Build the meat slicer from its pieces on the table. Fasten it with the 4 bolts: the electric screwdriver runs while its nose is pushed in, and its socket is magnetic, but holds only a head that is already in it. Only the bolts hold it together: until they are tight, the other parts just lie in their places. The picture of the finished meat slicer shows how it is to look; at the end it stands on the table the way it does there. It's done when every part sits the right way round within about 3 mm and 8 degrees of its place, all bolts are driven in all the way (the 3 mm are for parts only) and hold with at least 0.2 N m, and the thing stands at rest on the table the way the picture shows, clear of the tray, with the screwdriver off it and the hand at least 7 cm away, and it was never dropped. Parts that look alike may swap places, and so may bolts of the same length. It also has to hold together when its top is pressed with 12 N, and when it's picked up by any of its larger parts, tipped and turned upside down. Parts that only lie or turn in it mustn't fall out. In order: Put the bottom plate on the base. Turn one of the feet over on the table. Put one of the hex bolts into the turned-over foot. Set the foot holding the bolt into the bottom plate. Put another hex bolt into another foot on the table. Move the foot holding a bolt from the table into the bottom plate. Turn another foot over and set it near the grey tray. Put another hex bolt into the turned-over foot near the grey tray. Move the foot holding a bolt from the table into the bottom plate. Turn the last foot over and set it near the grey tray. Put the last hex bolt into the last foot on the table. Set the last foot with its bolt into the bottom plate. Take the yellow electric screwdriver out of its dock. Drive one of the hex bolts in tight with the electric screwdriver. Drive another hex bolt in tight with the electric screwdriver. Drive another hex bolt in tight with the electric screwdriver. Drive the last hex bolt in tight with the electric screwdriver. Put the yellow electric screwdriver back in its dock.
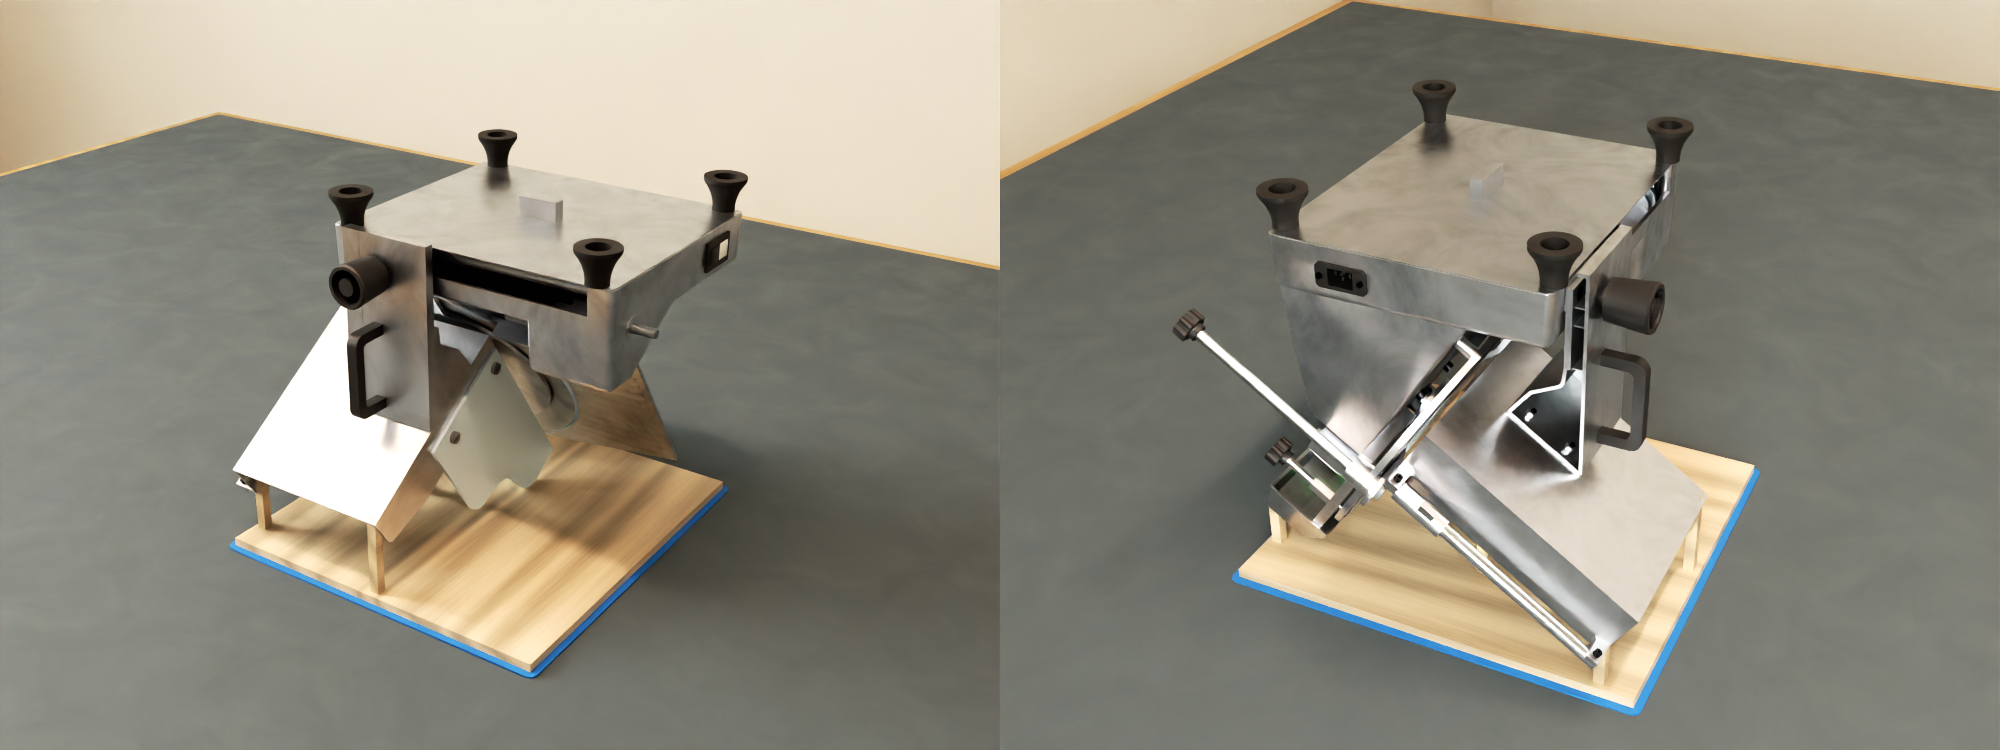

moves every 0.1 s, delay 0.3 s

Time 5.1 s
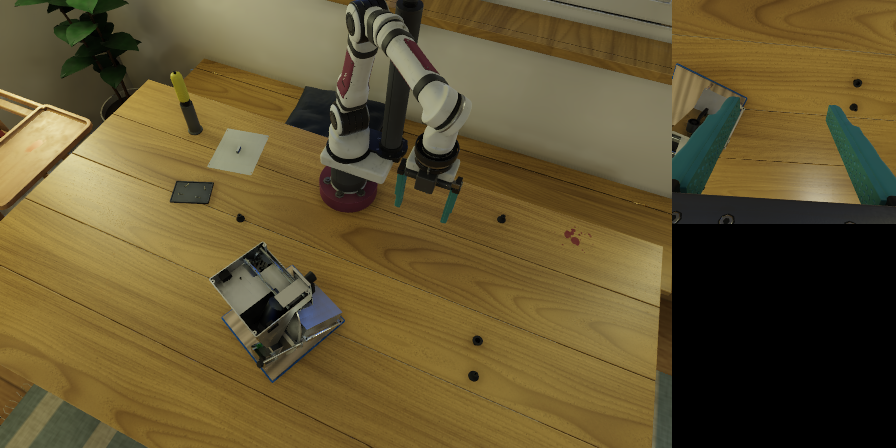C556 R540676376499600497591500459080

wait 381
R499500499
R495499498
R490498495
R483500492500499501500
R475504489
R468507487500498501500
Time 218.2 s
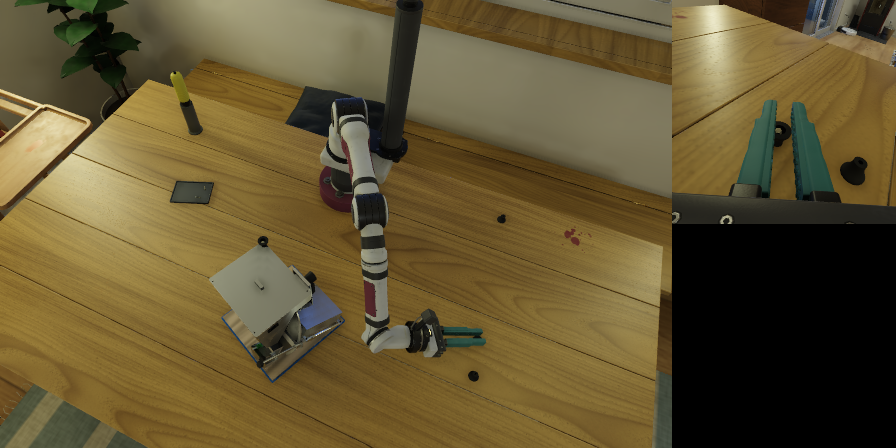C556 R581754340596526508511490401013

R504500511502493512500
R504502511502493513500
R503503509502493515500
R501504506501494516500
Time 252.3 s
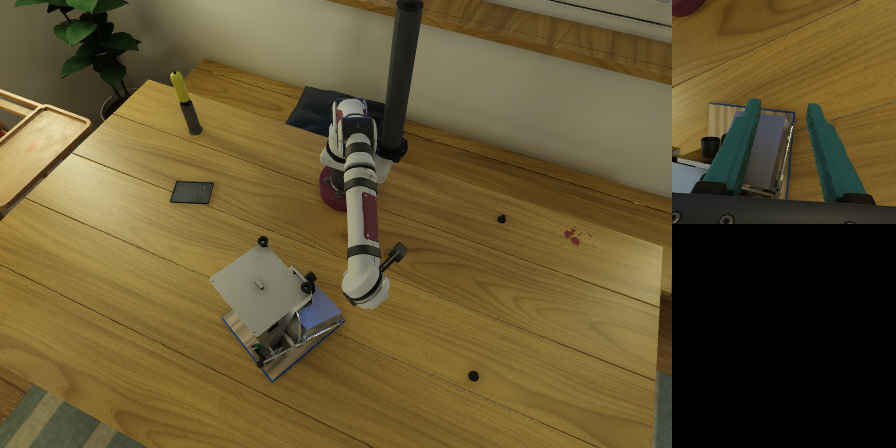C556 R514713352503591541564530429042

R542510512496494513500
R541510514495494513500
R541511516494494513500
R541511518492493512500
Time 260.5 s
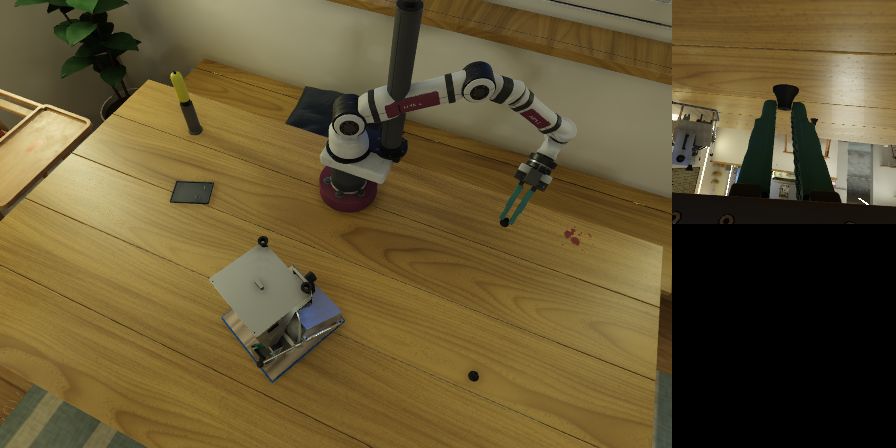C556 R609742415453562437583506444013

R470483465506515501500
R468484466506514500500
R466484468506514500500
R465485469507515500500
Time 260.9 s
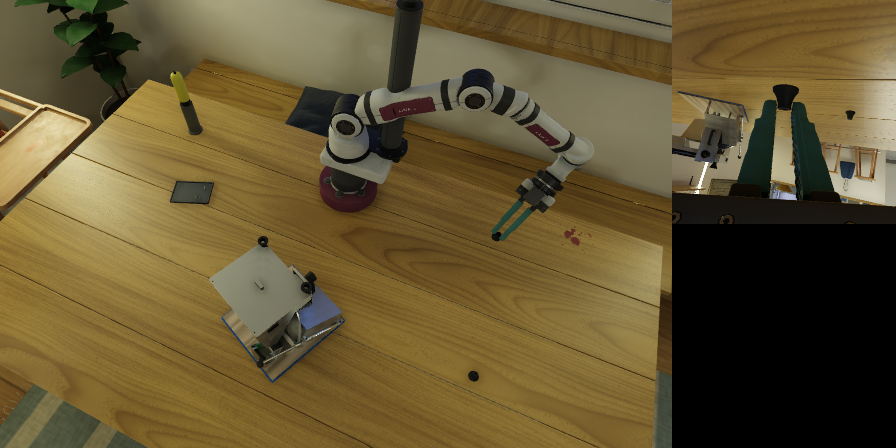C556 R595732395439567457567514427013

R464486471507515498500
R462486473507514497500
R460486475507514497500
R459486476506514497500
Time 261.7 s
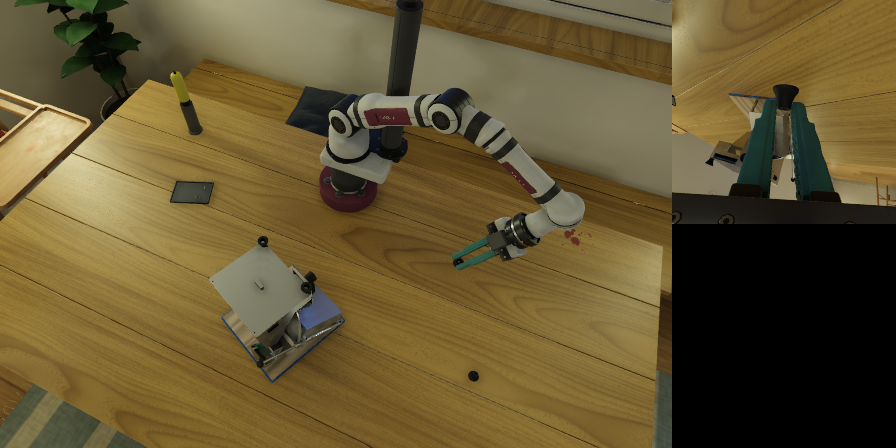C556 R562720369436577502532528410013

R454488486505513493500
R455489489504513493500
R455490492504513493500
R454490494503513492500
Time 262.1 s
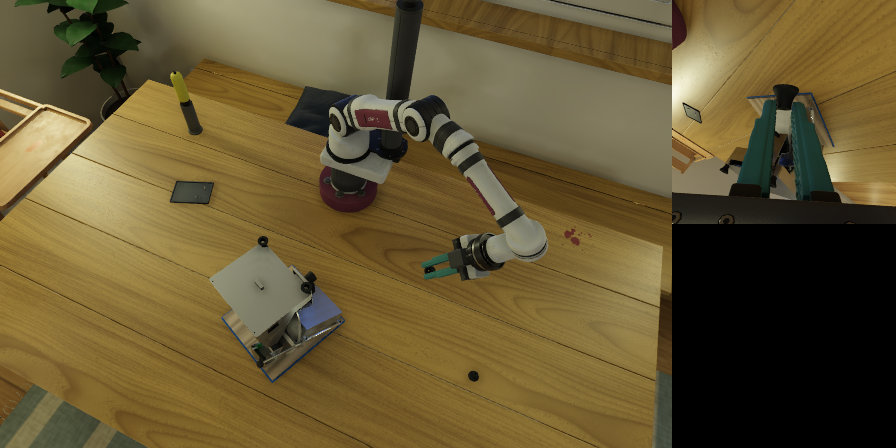C556 R542714361447582522516535408013

R453491496502513492500
R453491498502513492500
R452492500501513491500
R452492501500512491500
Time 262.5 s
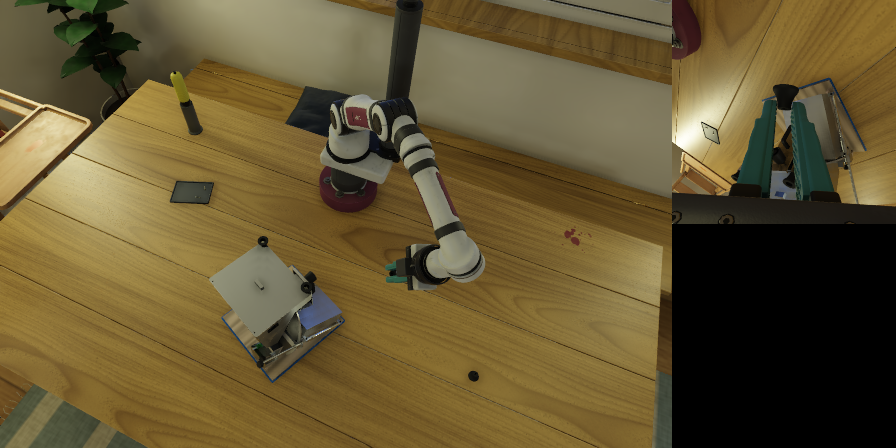C556 R523710358462586534503538408013

R453493504500512491500
R454494506499512491500
R454495509498512491500
R454496511497513492500
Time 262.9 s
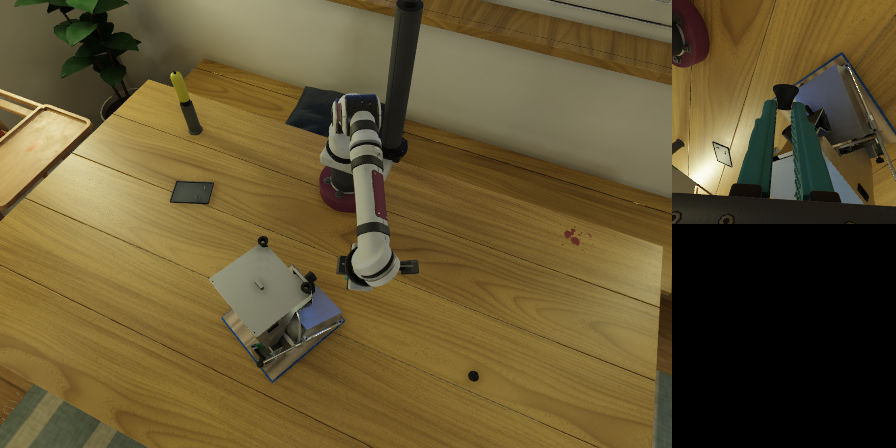C556 R499706358485590542489540409013

R454496513496513492500
R454497515496513492500
R455498517495513493500
R455498520494513494500
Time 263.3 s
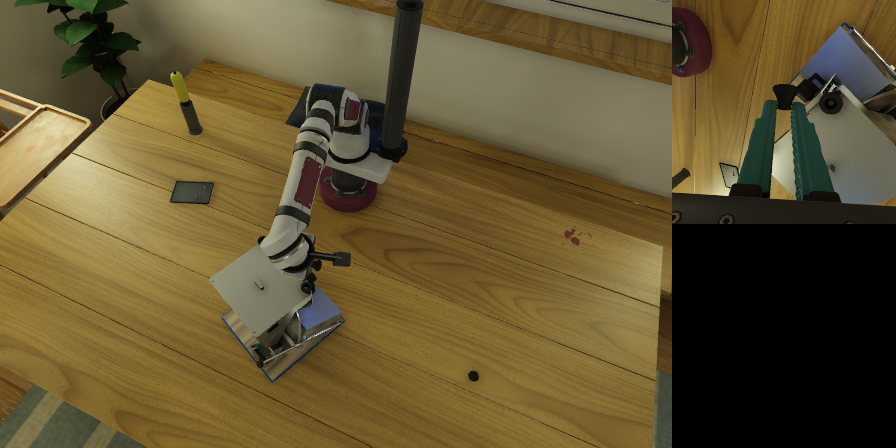C556 R478704362507592539477539411013

R457499522493513494500
R458500523493513495500
R459500524493513496500
R460500526492514496500
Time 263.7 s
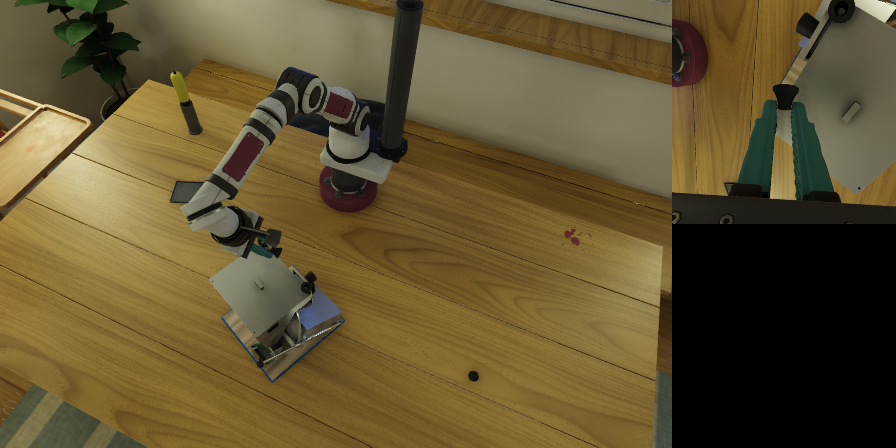C556 R457703370525593527463535414013

R461502528491514496500
R462504529491514498500
R463507530491514499500
R464510531491514499500
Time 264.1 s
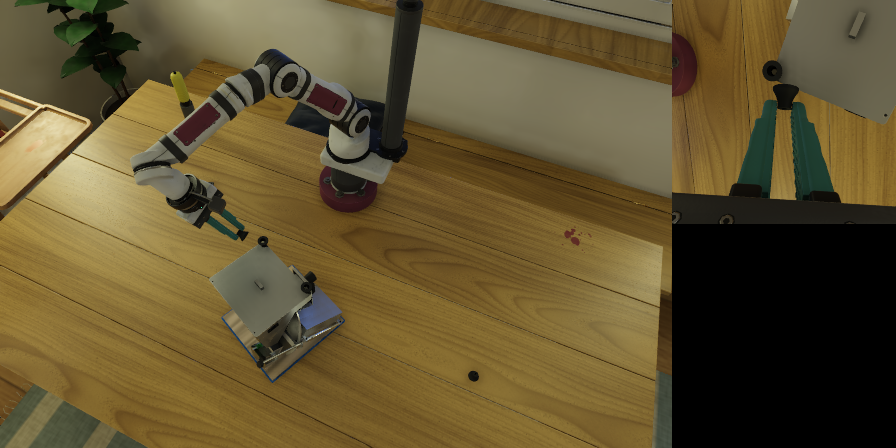C556 R439703381536593508448528419013

R465513532491514500500
R466516533491514501500
R469520533492513501500
R471524532492513502500
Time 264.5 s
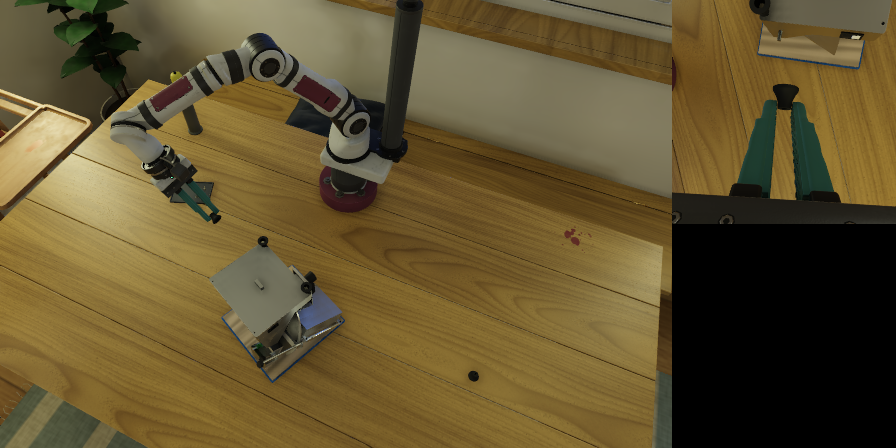C556 R422706395539591486432518429013

R473528530493513503500
R477533530494512503500
R480539528495510503500
R484543524496510503500
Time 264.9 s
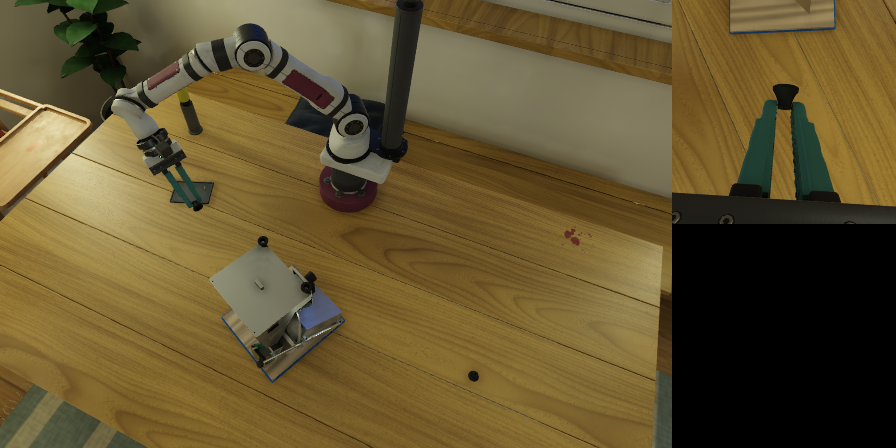C556 R408715410533588466418509443013

R489546519498509503500
R493547516499507502500
R498547513500505502500
R502545509501504502500
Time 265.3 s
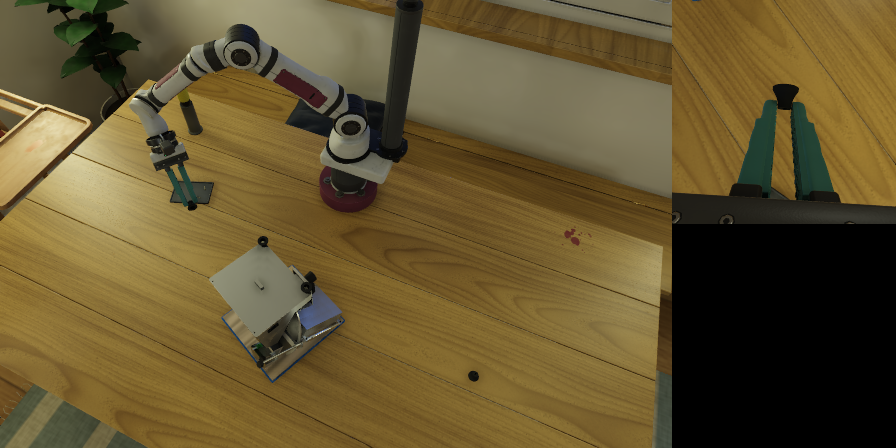C556 R399732422524586454410502456013

R504538506502503501500
R505531504
R504523502
R502514500501501500500
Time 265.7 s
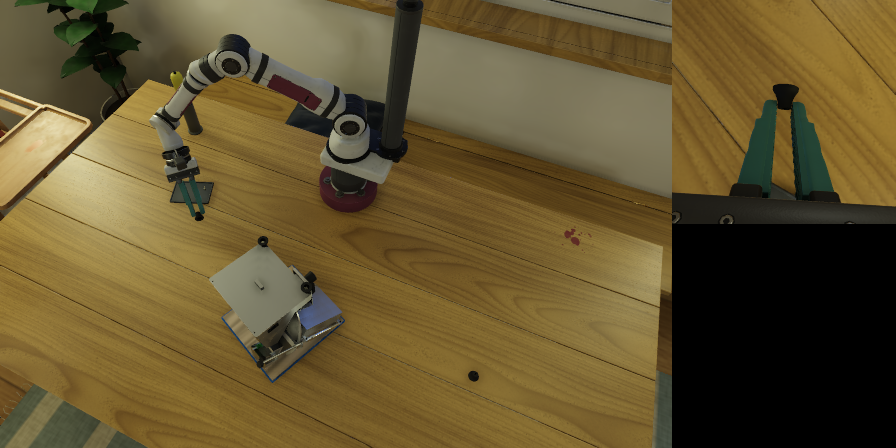C556 R399752428519586452407500463013

R501508500
R500505500
hold
hold
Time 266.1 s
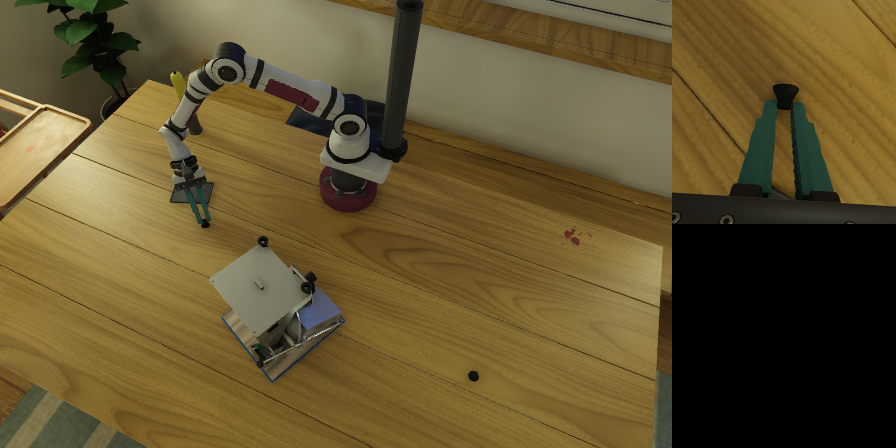C556 R400760429518586453407500464013

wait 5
R500500500500499500525
hold
R500500499500500500500
hold
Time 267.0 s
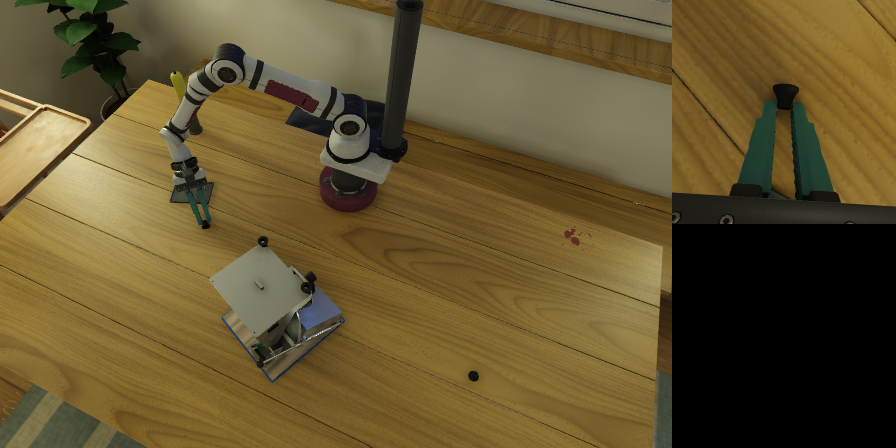C556 R400762429518586453406500465013

R500500500
hold
hold
hold
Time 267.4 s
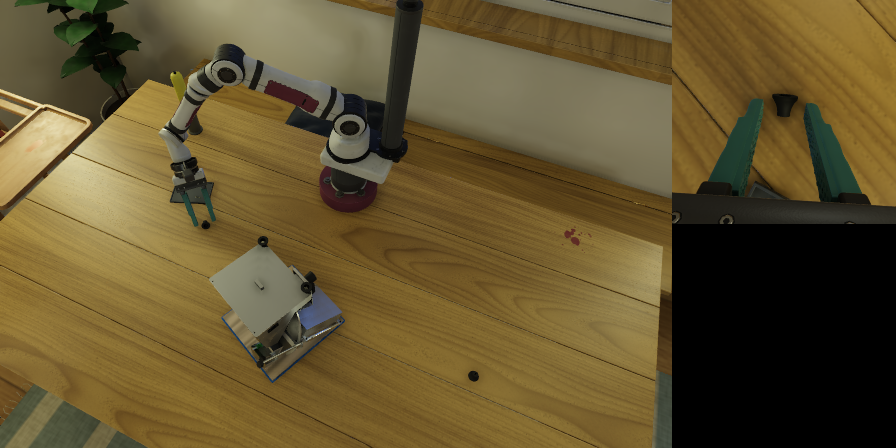C556 R400762428518586453407500464038

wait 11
R500500500502500501500
R500499500504500502500
R500499500507500503500
R500499499511500504500
R500498499514500505500
R501498499517500506500
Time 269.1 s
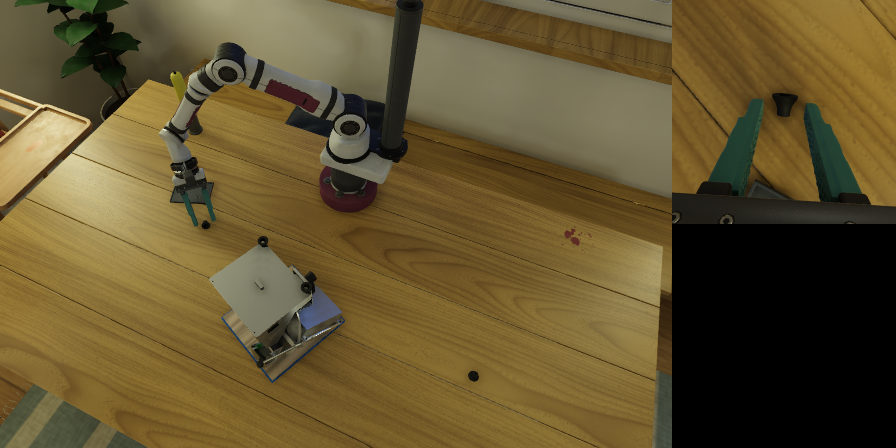C556 R400761429516589457407500464038

R501498499518500506500
R501498499518500506500
R500499500518500506500
R500499499517500507500
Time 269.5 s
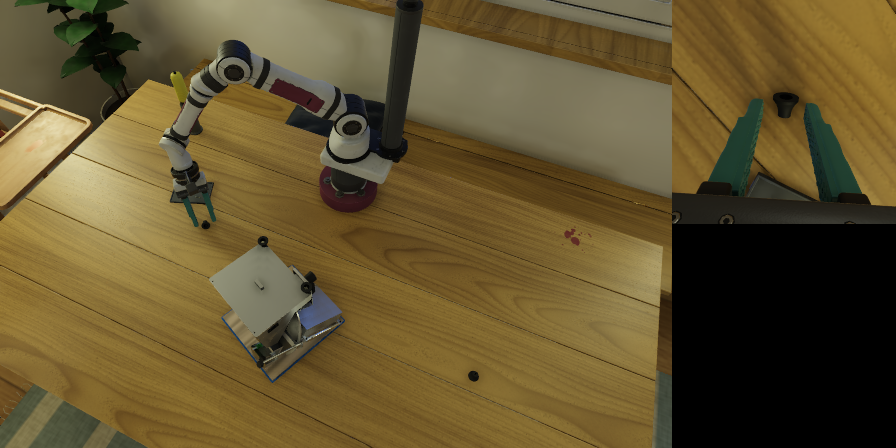C556 R400761428509597479407500464038

R501499499517500507500
R501499499518500506500
R500500499518500506500
R500501499518500507500
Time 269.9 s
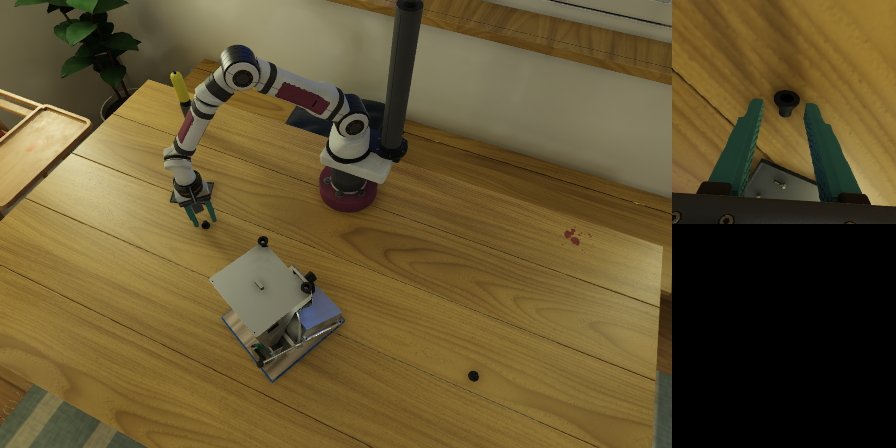C556 R401760428499600505407501464038

R500501499518500507500
R500501499518500507500
R500502499518500507500
R500502499518500507500
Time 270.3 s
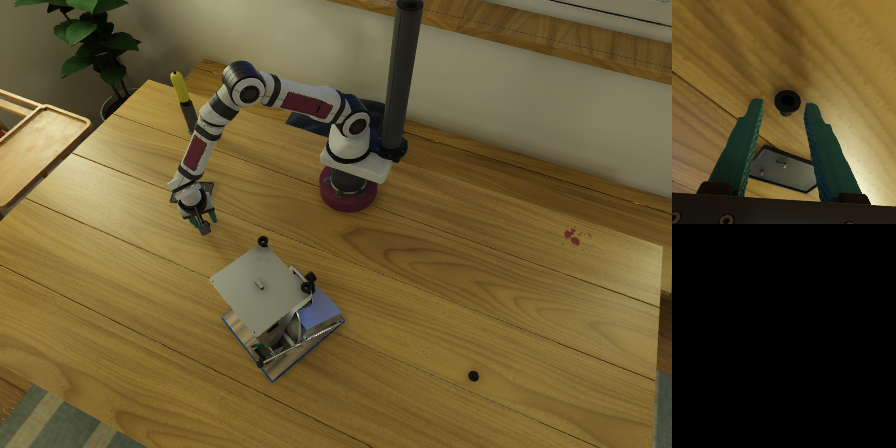C556 R401760428490595529407501464038

R500502499516500507500
R500502499514499506500
R500501500512500504500
R500501500509500503500
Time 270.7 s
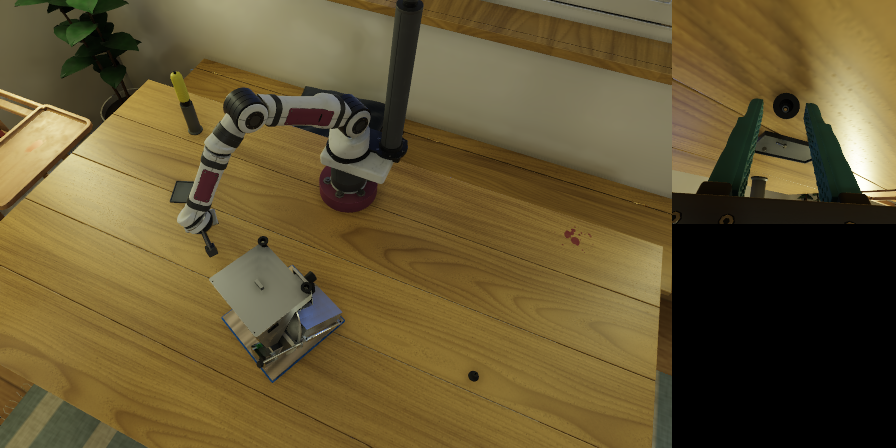C556 R401760427479580556407501464038

R501501499505500502500
hold
hold
hold
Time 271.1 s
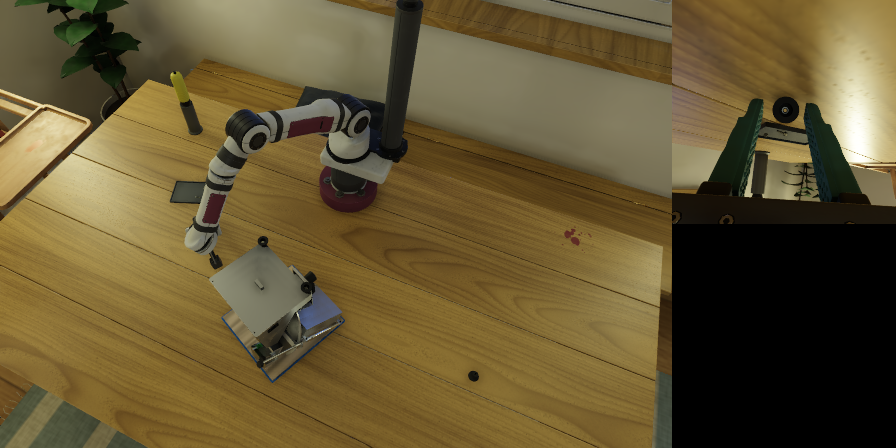C556 R401761426474569568407501464038

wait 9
R500500500500500500462
hold
hold
hold
hold
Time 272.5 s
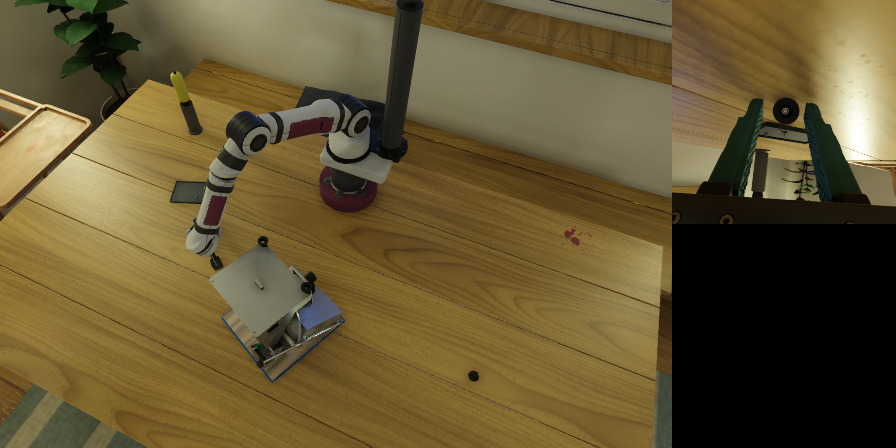C556 R401761426474568568407501464034

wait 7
R500499501498500499500
R500499501495500498500
R499498500492500497500
R499497499489500496500
R500497500486500494500
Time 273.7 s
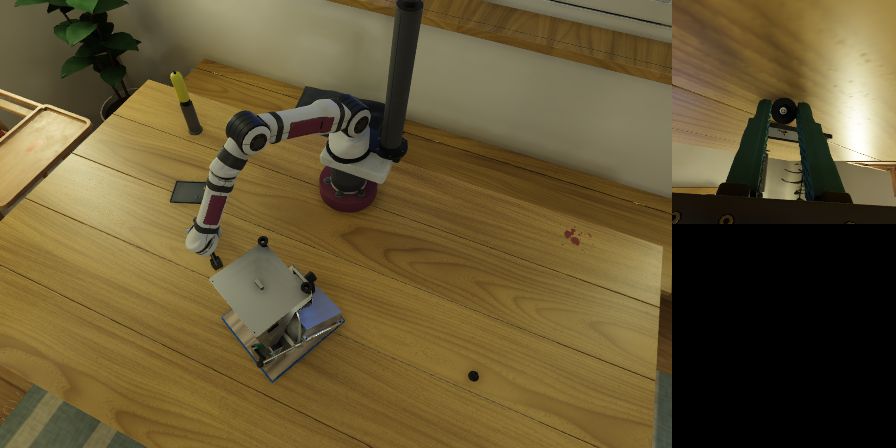C556 R401760426475569568407501464023

R501496500484500493500
R500496500484500494500
R500497500483501494500
R500498500483501493500
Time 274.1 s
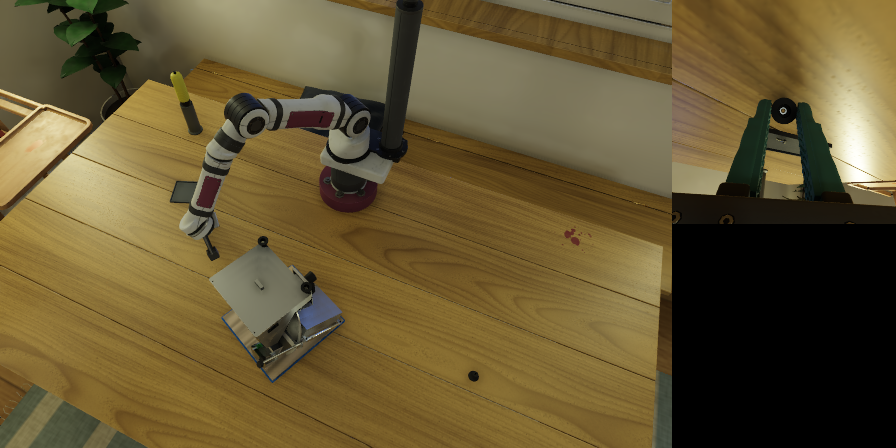C556 R401760427479581555407501464023

R500498500484500493500
R500499500484500494500
R500499500484500494500
R500500501483500494500
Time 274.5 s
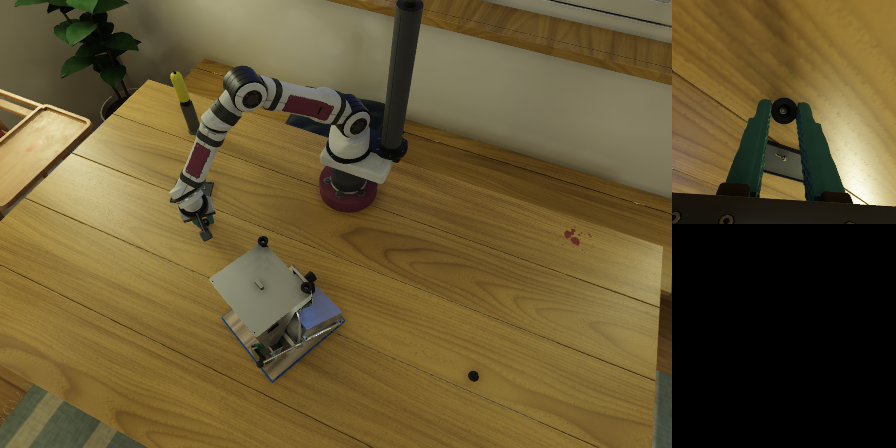C556 R401759427487592536407501464023

R500501500483500494500
R500501500484500494500
R500501500484500493500
R500502500483500493500
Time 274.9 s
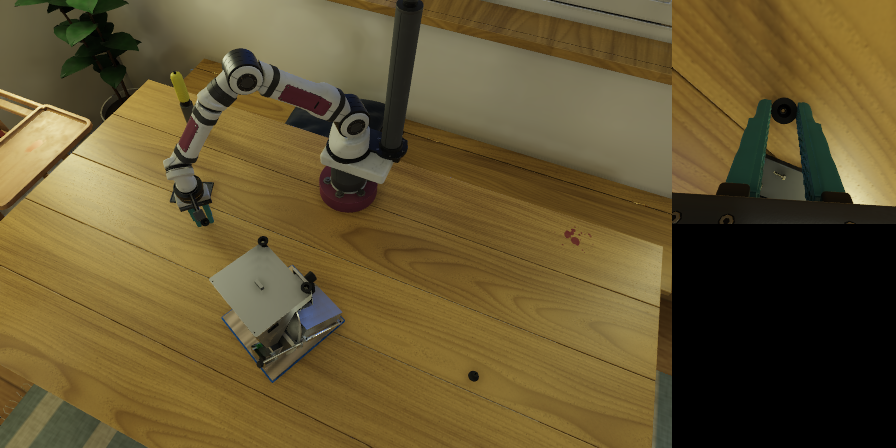C556 R401758427498600508407501464023

R500503500483500494500
R500503500485500495500
R500502500487500495500
R500501500490500496500
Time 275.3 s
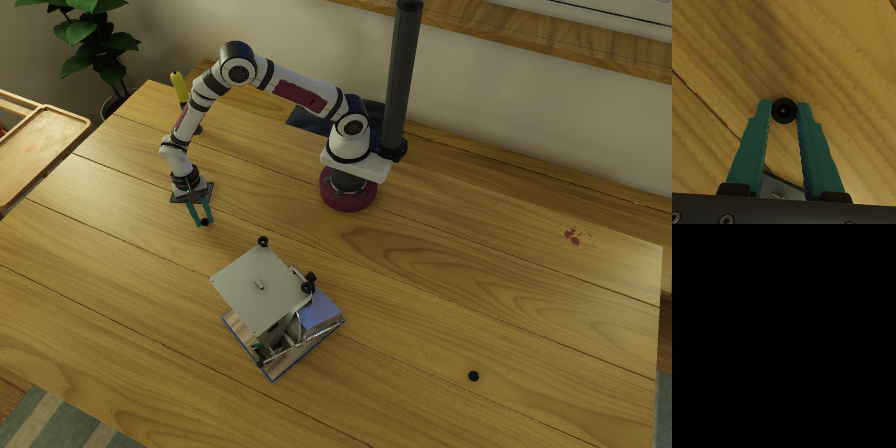C556 R401759427508598483407501464023

R500501500493500498500
R500501500496500499500
hold
hold
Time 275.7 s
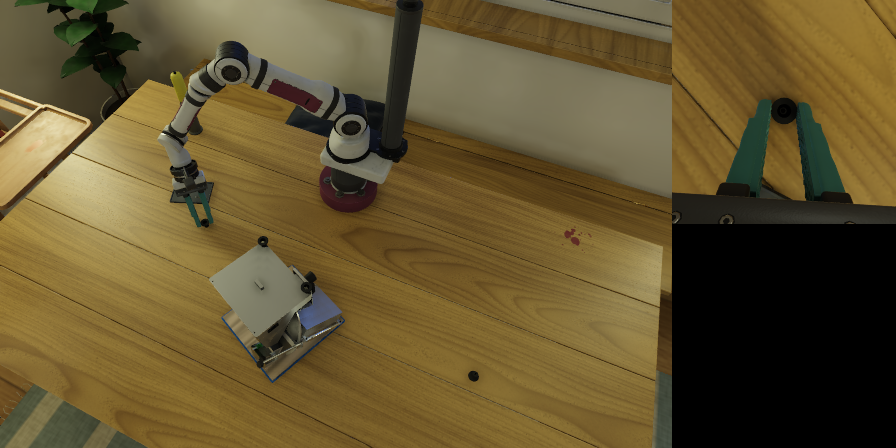C556 R401760427515592464407501464023

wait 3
R500500500500500500514
R500500500500500500513
hold
hold
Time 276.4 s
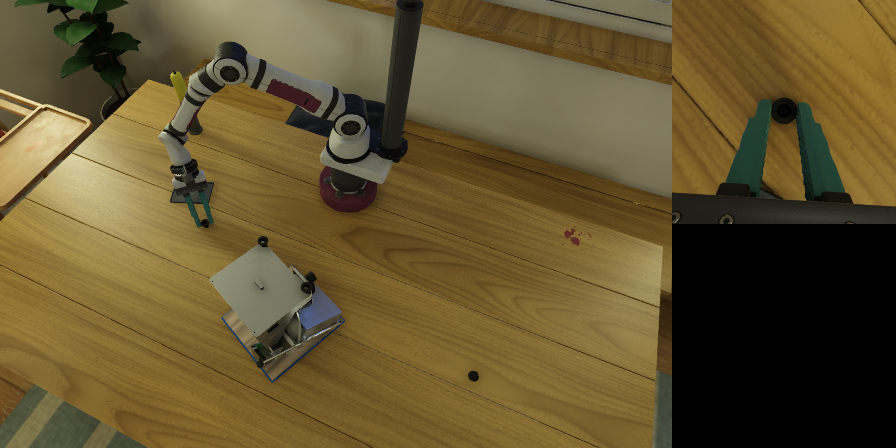C556 R400760427516591460407500464023

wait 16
R500498500
R500495500
R500491500
R500487500
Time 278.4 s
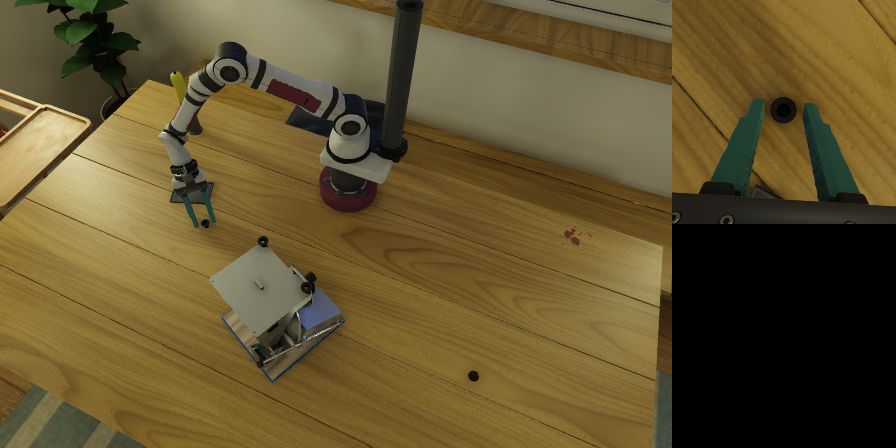C556 R400760427516591460407500464036

R500487501500498501500
R500490502500494503500
R500493502500491504500
R500495502500488505500
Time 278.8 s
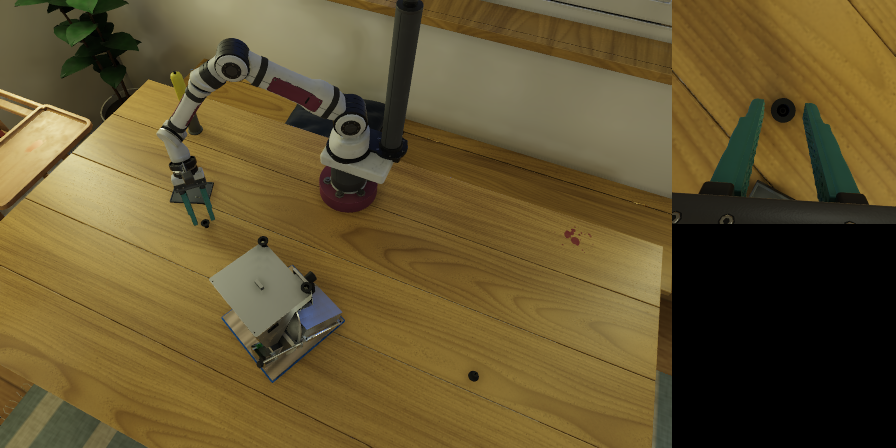C556 R401757427516591461407500464036

R500496503500486506500
R499498504500484506500
R499499504499483506500
R499499504499483507500
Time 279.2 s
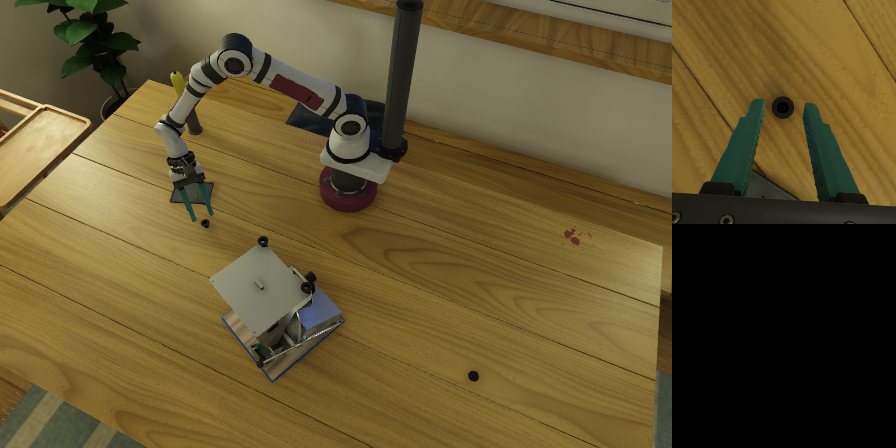C556 R401753427515591462412495452036

R500499504500484507500
R500500504500484507500
R499500504500483506500
R499499504500483506500
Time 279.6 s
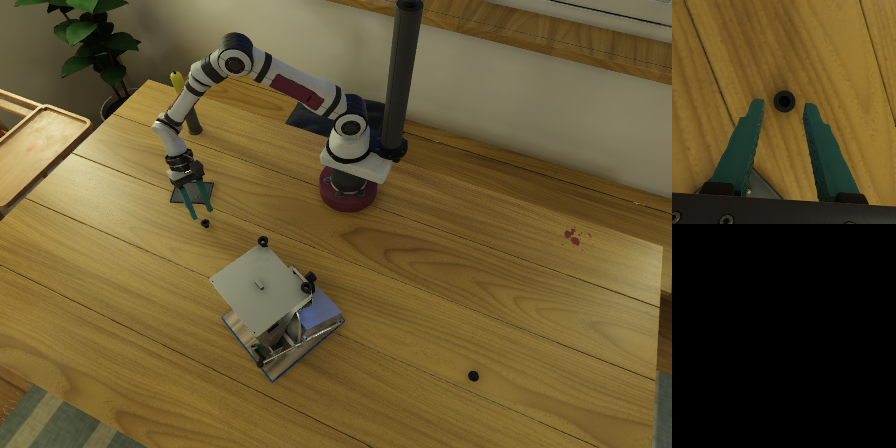C556 R401752428514593465428485432036

R499500505500483506476
R499500504500483506500
R500500504500483506500
R499500504499484506500
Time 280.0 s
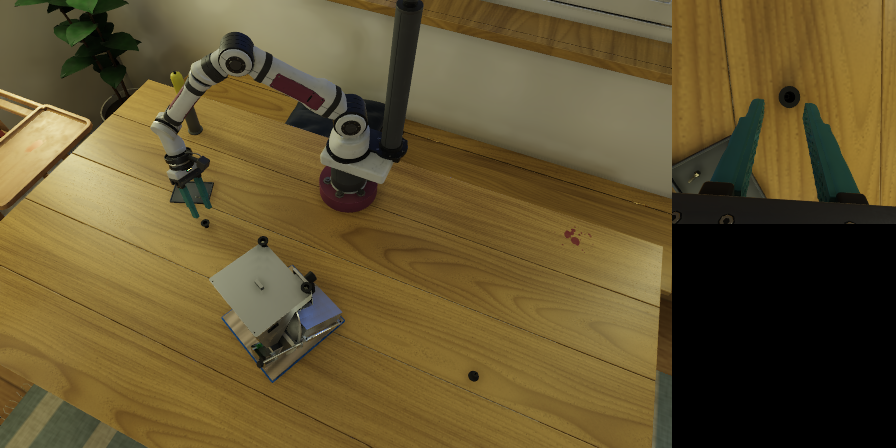C556 R401751429514594468449479416036

R499501504499483506500
R499501504500483505500
R499500504500483505500
R499500504500483505500
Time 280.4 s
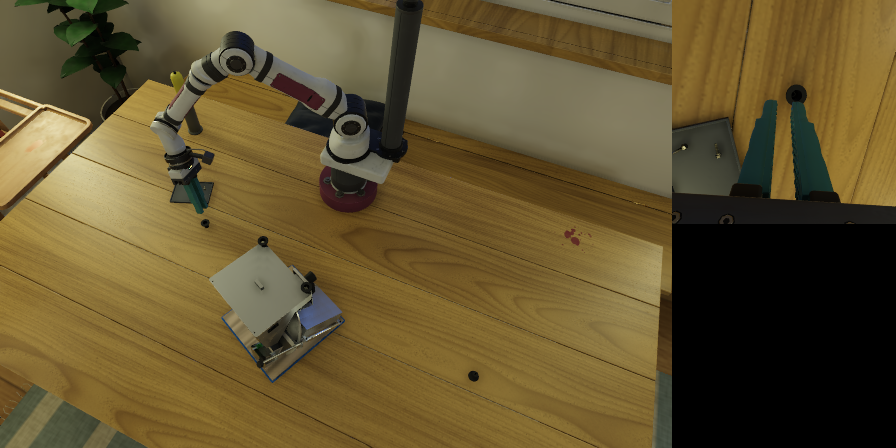C556 R402751430513595470472475407013

R499501504500483505500
R499501504500483505500
R499501504500483505500
R498500505500483505500
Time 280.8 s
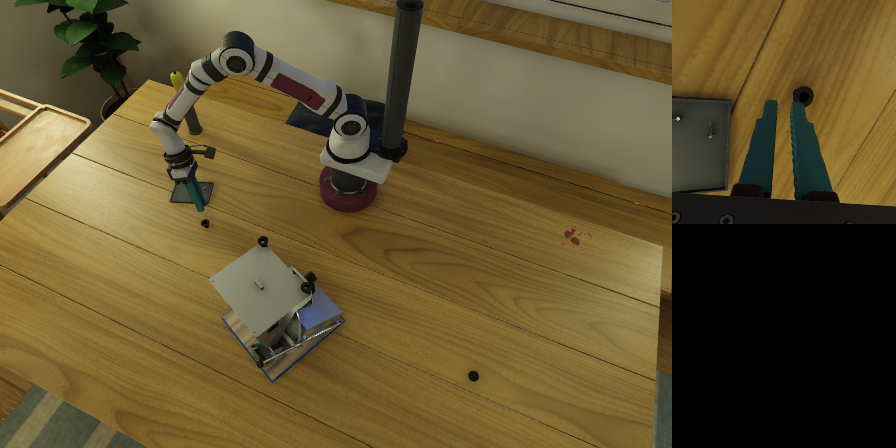C556 R402751431512596473502472404012

R498500504500483505500
R498501504500483505500
R499501504500482504500
R499500504500482504500
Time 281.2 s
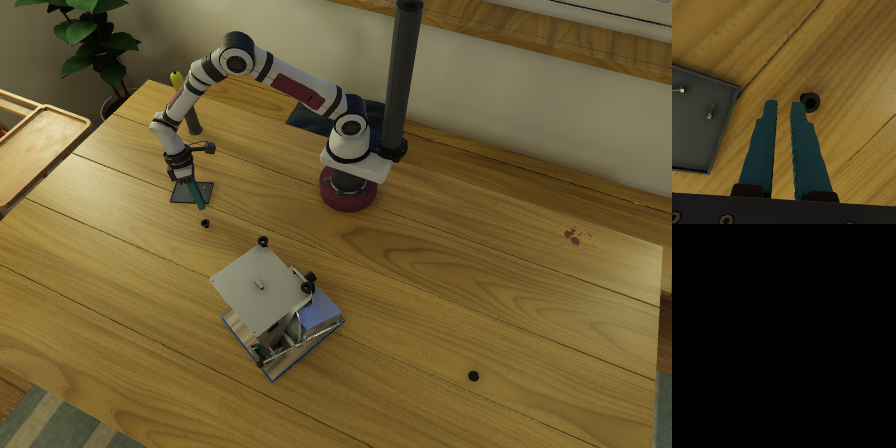C556 R403751433512596475526473407012

R498500504500483504500
R498501504500483504500
R498501504500482504500
R498501504500482504500
